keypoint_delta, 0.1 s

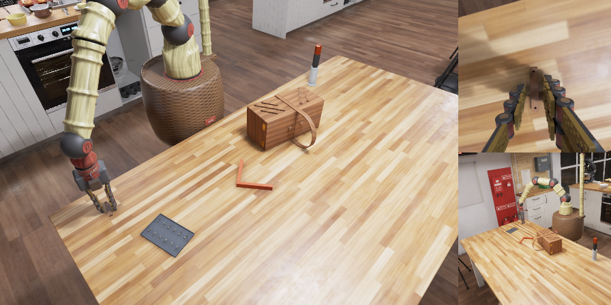R -439 807 632, 0 100 0, 85 -1 52, 24. Base. Camera 1587, -2 67 74, 100 2 0

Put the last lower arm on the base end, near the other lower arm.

R500500500521500512479500487
